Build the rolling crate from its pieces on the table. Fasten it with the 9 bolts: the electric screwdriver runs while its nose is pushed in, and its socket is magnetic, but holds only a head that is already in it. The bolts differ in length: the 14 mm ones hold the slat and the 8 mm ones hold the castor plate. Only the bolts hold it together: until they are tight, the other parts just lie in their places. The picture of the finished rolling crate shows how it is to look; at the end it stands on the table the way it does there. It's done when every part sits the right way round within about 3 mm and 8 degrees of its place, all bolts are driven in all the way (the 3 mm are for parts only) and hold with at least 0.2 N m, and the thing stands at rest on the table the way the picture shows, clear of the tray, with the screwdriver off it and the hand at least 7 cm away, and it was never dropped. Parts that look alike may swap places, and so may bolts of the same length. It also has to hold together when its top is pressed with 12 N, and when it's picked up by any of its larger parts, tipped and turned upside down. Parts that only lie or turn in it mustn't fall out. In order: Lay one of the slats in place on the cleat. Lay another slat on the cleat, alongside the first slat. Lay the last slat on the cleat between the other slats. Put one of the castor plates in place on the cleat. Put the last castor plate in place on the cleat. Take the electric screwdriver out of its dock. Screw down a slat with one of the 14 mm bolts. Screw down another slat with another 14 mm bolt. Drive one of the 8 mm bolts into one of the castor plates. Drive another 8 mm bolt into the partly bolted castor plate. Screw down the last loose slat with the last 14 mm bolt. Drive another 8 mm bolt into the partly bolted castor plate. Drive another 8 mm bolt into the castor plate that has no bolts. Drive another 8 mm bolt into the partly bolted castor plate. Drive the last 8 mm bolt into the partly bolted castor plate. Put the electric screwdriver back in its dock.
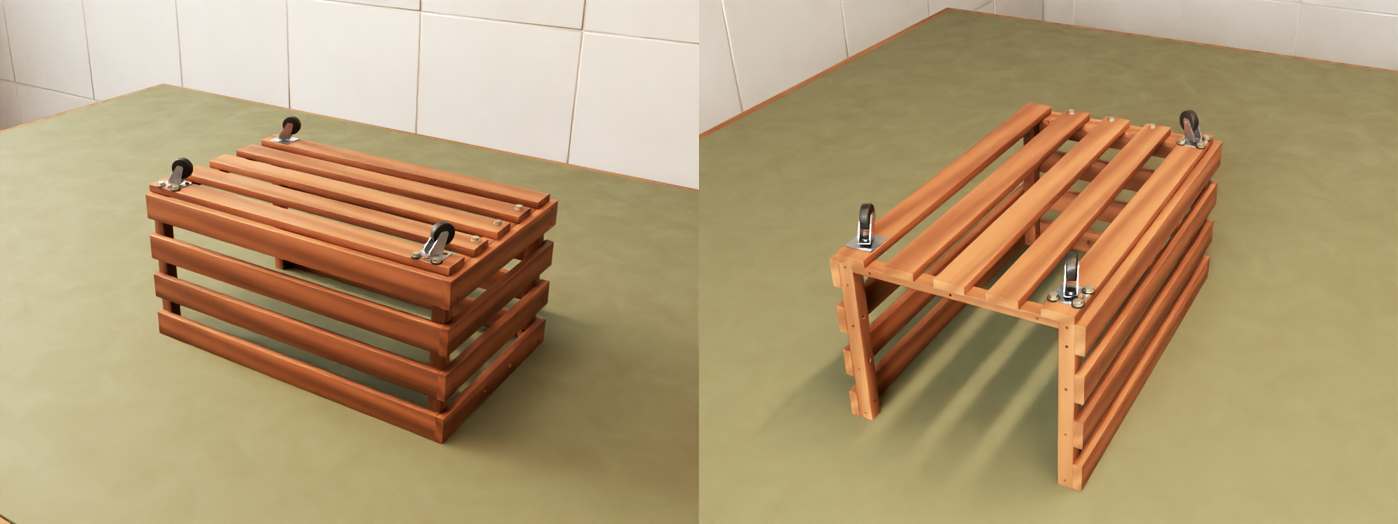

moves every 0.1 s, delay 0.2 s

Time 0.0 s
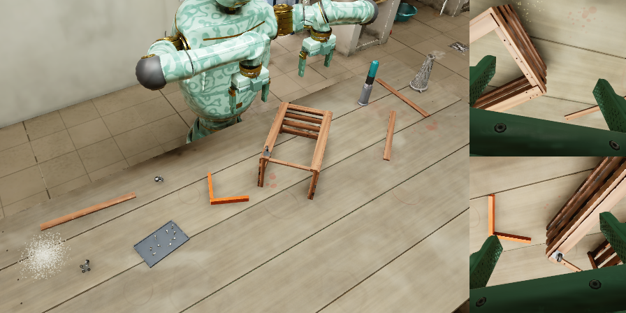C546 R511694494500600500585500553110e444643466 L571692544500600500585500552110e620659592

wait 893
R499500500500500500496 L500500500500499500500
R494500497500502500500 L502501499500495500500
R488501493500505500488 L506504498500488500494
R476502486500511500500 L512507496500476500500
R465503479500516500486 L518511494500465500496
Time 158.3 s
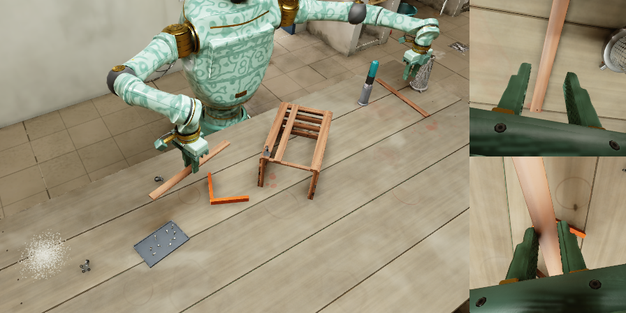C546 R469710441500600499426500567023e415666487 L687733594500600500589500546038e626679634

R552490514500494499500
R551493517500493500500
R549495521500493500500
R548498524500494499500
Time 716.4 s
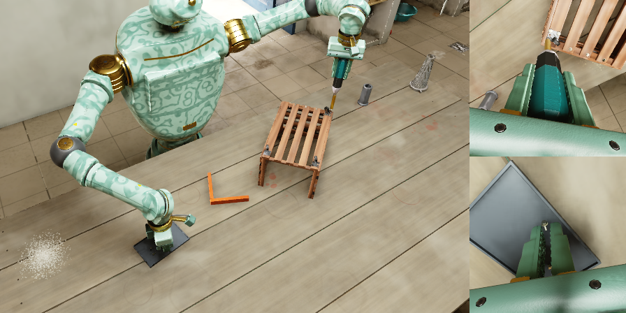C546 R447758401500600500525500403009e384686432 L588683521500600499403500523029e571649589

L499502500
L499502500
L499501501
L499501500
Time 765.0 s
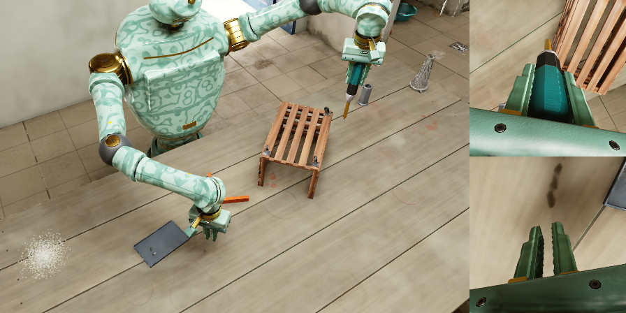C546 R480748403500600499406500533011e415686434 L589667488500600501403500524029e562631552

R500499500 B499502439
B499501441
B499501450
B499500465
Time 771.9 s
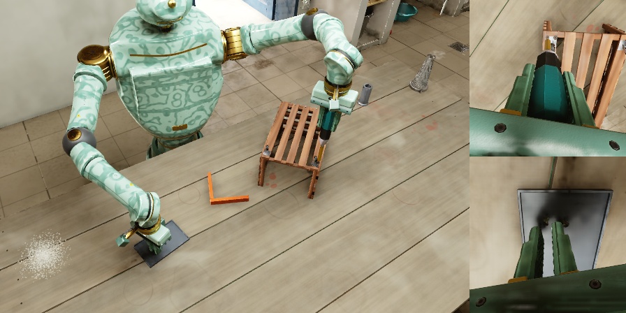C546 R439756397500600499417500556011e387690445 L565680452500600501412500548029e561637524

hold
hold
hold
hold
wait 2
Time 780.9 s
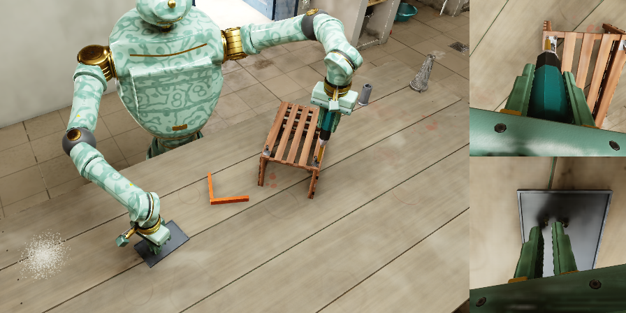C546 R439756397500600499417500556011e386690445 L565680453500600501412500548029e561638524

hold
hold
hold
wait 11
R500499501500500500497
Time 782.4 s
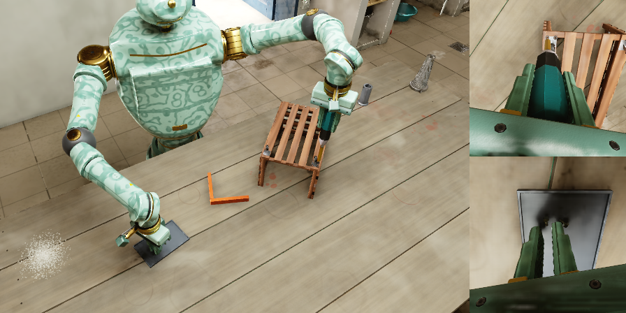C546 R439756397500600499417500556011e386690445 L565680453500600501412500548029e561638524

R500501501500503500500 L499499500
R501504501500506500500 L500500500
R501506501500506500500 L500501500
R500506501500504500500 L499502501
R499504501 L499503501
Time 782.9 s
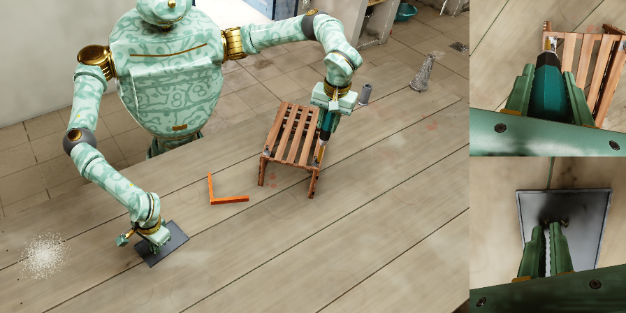C546 R439756397500600500420500560007e387691445 L565681452500600501412500548029e561638524

R499501501500501500500 L499504501
R499500500 L499504501
L500503501
L500502501
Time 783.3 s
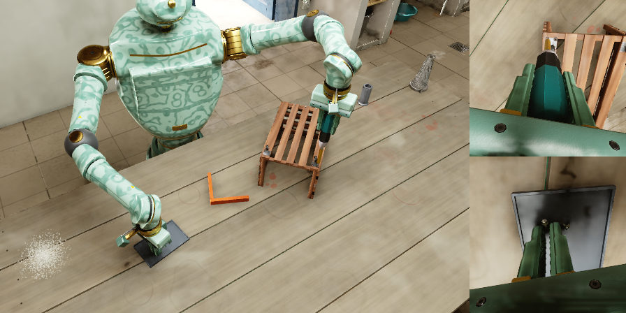C546 R440758397500600500422500563007e387692446 L565683452500600501412500548029e562639524

L499502500
L499502500
L499502501
L499501501
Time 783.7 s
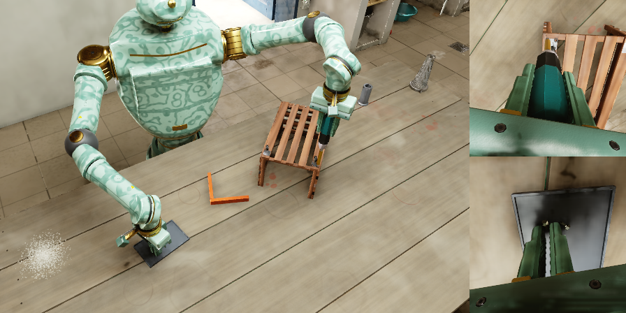C546 R440758397500600500422500563007e388692446 L565685452500600501412500548029e562640524

L499501501
hold
hold
hold
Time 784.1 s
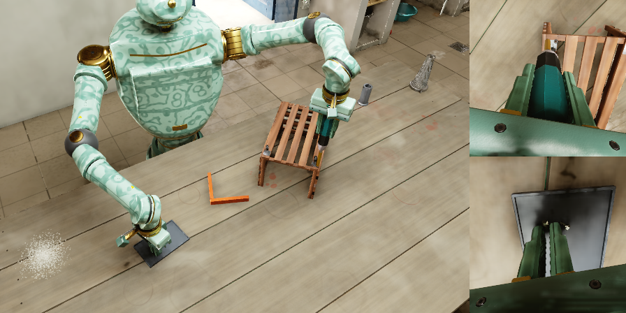C546 R440758397500600500422500563007e387692446 L565686452500600501412500548029e563640524

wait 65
L500498501
L501497501
hold
hold
hold
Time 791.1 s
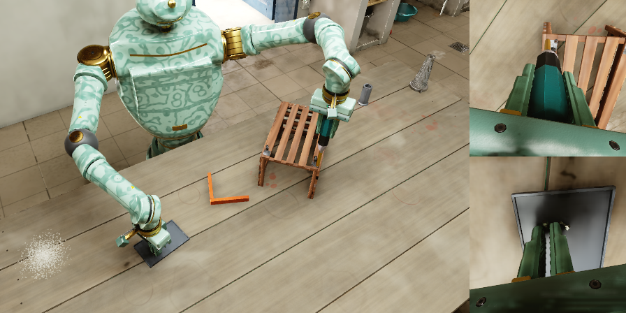C546 R440758397500600500422500563007e387692446 L565686452500600501412500548029e563640524

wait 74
R500499501500500500493
L499500500
L499502500
L499504501
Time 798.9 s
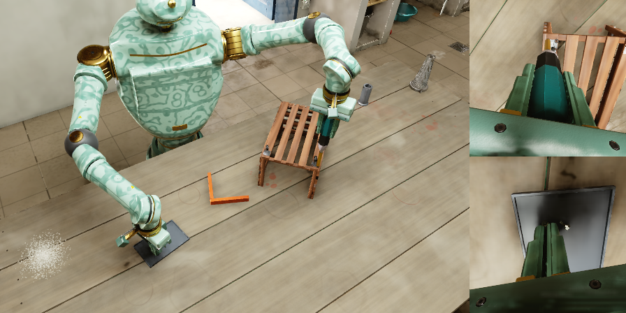C546 R440758397500600500422500563002e387692446 L565686452500600501412500548029e563640524

R499500501 L499504501
L500505501
R500500500
R500496500
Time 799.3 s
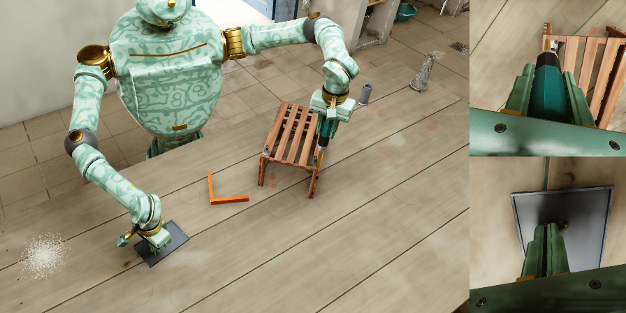C546 R439758398500600500422500563002e387692446 L565687452501600500412501548029e563641524

R500490500
R501482503500493498500
R504474508501483495500
R506473512501472493500 L500504501
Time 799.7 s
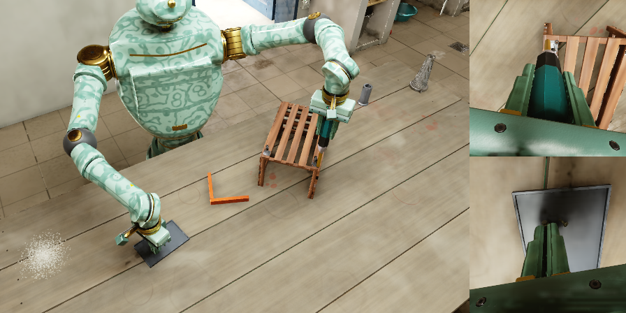C546 R439756398500600500422500562002e387691445 L565687452501600500412501548029e563641524

R507477516500464491500
R508482518499460489500
R509482518498459488500
R509482518497460488500
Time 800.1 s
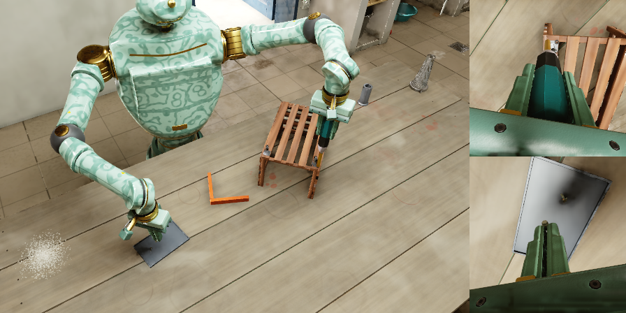C546 R442746403511599502403510523002e380686445 L565687452501600500412501548029e563641524

R509482518495460488500 L500504501
R509482518493460487500
R509481518492460487500
R509480518491461486500 L500504501
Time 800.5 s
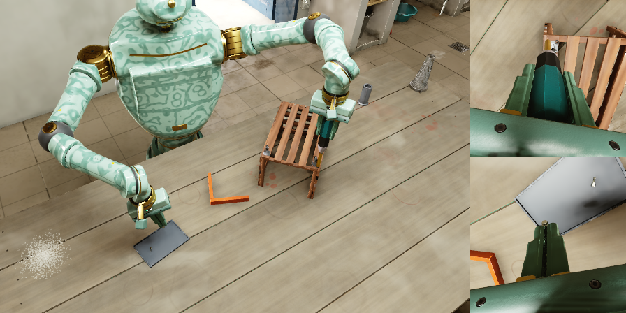C546 R446739410525597506410526464002e372685445 L565687452501600500412501548029e563641524

R509480518490461486500 L500505501
R509481518488462486500
R510482518486462485500
R509482518485464485500
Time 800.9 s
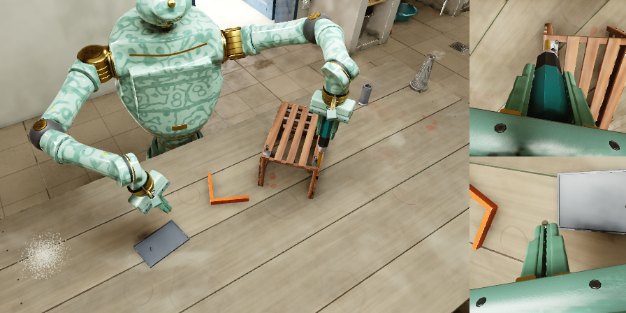C546 R450730418539592511451531418002e366683446 L565687452501600500412501548029e563641524

R507482517485466485500
R507484515486470486500 L500505501
R506487512488475488500
R505490509491483491500
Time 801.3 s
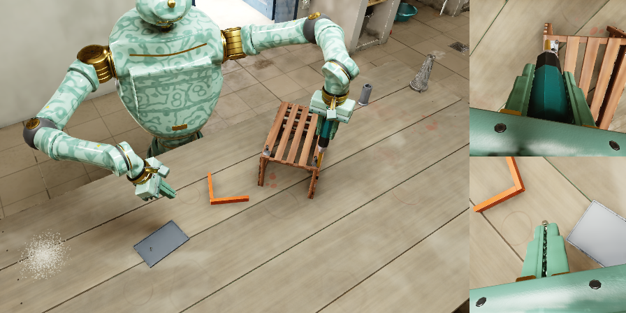C546 R453723425551585515504515401002e361684447 L565687452501600500412501548029e563641524

R503494505494489495500 L500506501
R502497502497494497500
hold
hold
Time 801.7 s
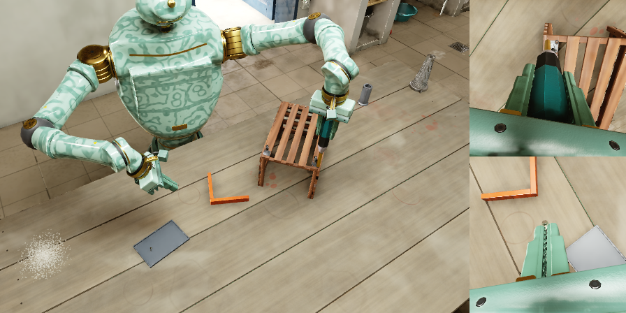C546 R455719428556581517528501404002e358684448 L565687452501600500412501548029e563641524

hold
R500500500
hold
L500507501
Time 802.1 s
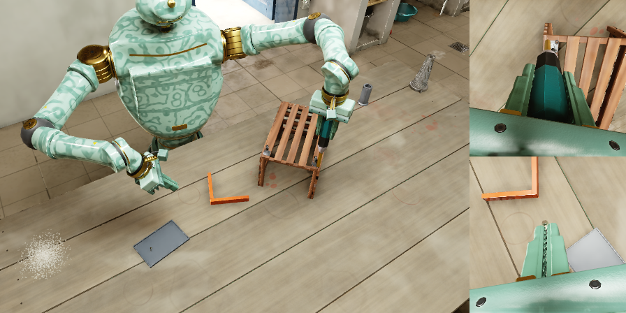C546 R455719429557580518529501404002e358684448 L565687452501600500412501548029e563641524

hold
hold
hold
hold
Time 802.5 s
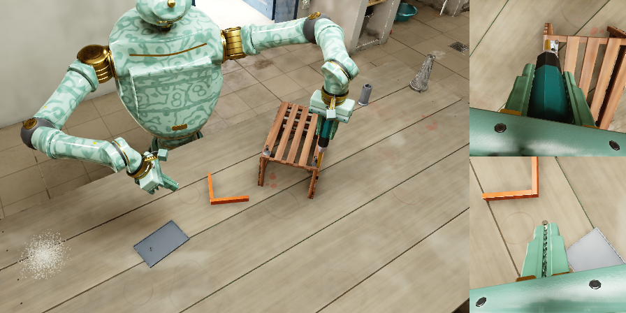C546 R455719429557580518529501404002e358684448 L565687452501600500412501548029e563641524

hold
hold
hold
hold
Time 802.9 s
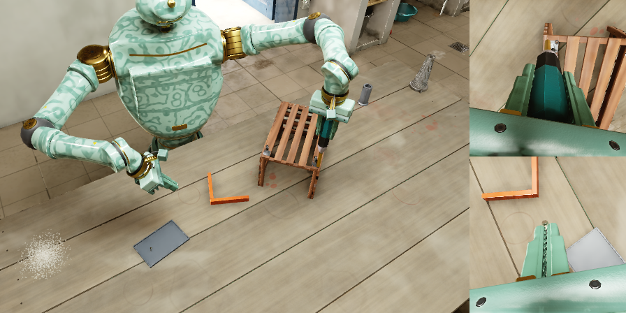C546 R455719429557580518529501404002e358684448 L565687452501600500412501548029e563641524

hold
hold
hold
hold
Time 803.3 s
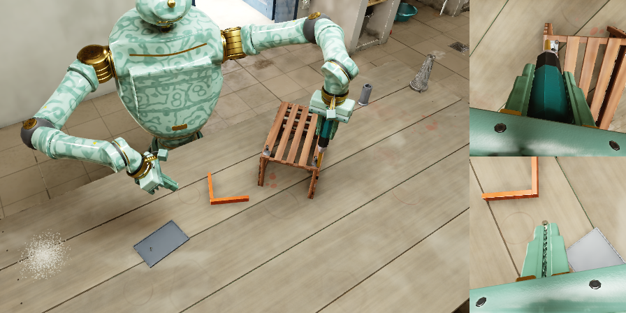C546 R455719429557580518529501404002e358684448 L565687452501600500412501548029e563641524

hold
hold
hold
hold
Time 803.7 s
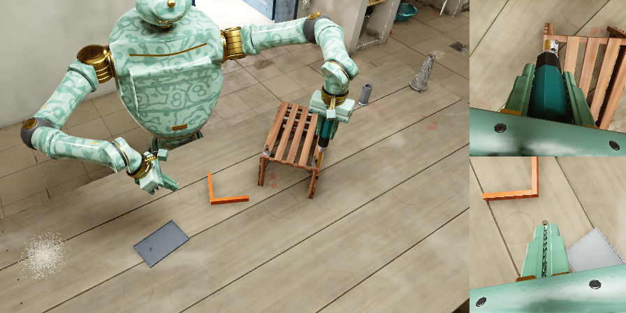C546 R455719429557580518529501404002e358684448 L565687452501600500412501548029e563641524

hold
hold
hold
hold
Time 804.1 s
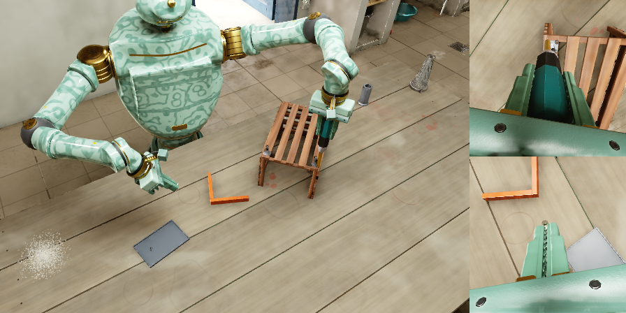C546 R455719429557580518529501404002e358684448 L565687452501600500412501548029e563641524

hold
hold
hold
hold
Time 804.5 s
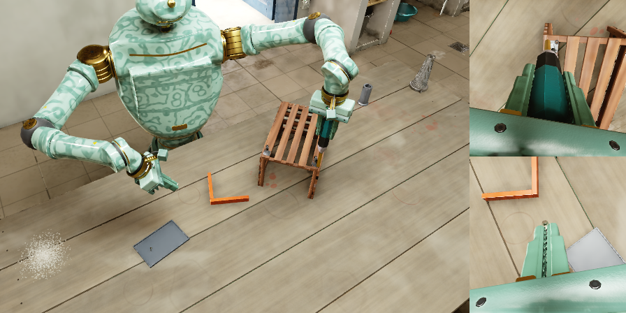C546 R455719429557580518529501404002e358684448 L565687452501600500412501548029e563641524

hold
hold
hold
hold
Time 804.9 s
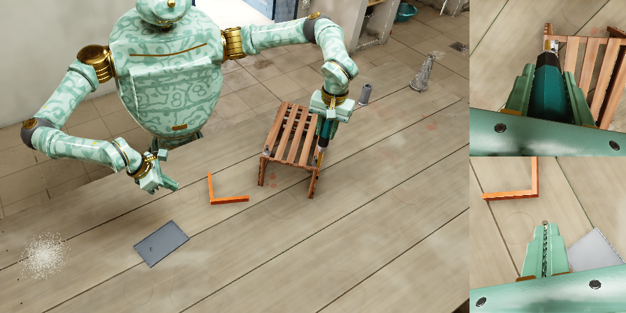C546 R455719429557580518529501404002e358684448 L565687452501600500412501548029e563641524

hold
hold
hold
hold
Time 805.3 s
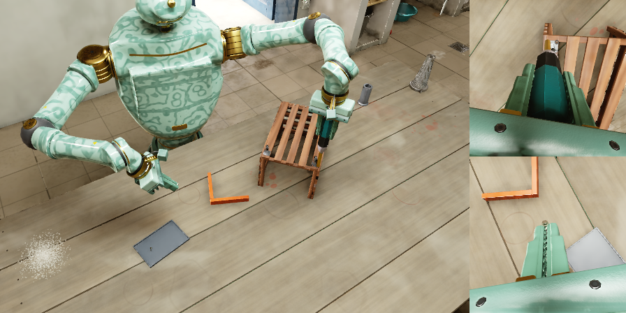C546 R455719429557580518529501404002e358684448 L565687452501600500412501548029e563641524

hold
hold
hold
hold
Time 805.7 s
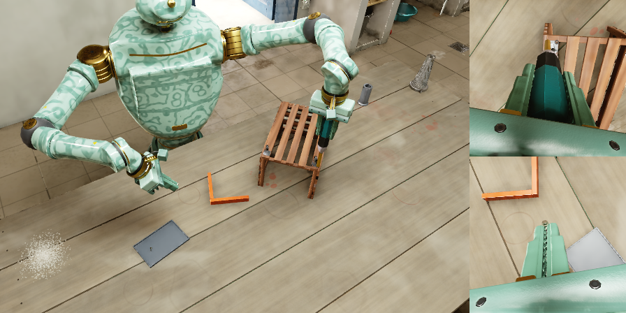C546 R455719429557580518529501404002e358684448 L565687452501600500412501548029e563641524

hold
L500506501
L500503501
L499500501
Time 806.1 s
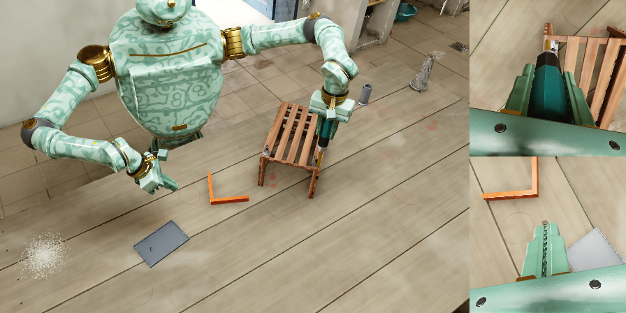C546 R455719429557580518529501404002e358684448 L565687452501600500412501548029e563641524

L499498501
L500497501
L500498501
L500497501
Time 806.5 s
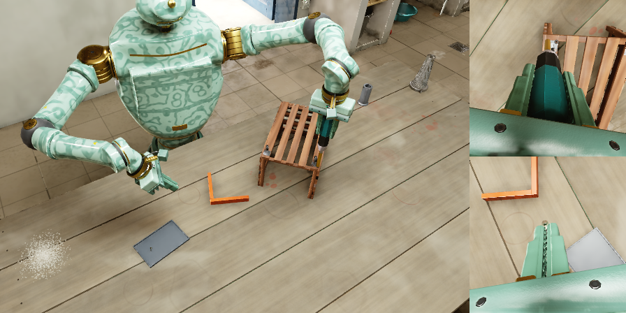C546 R455719428557580518529501404002e358684448 L565686452501600500412501548029e563641524

hold
hold
hold
hold
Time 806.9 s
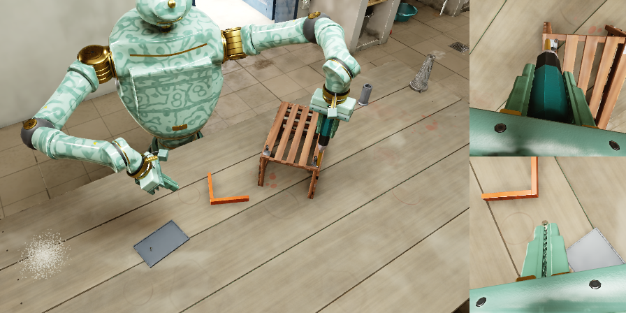C546 R455719428557580518529501404002e358684448 L565686452500600501412500548029e563641524

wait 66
L500501501
L500503500
L499504500
L499505501
hold
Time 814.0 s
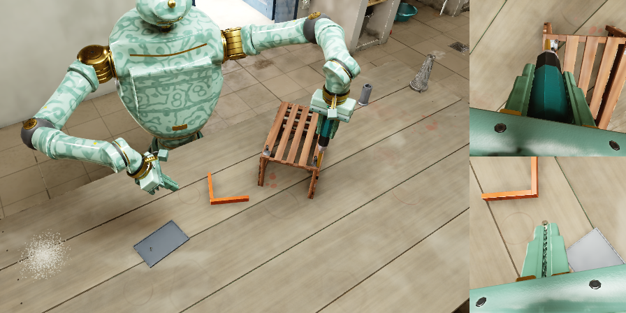C546 R455719428557580518529501404002e358684448 L565687452500600501412500548029e563641524

hold
L500503500
hold
hold
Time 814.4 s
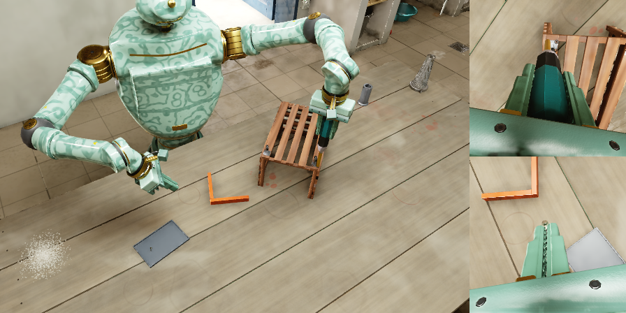C546 R455719428557580518529501404002e358684448 L565687452501600500412501548029e563641524

L500503501
hold
L500504501
hold
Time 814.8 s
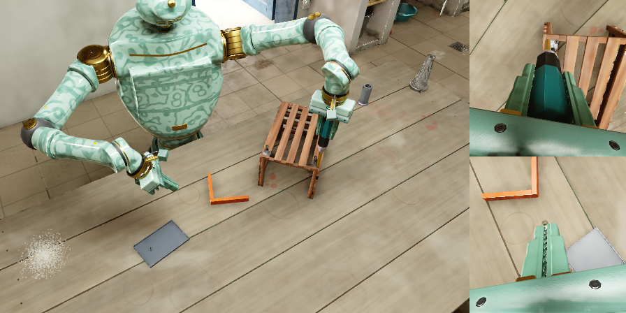C546 R455719428557580518529501404002e358684448 L565687452501600501412500548029e563641524

hold
hold
hold
hold
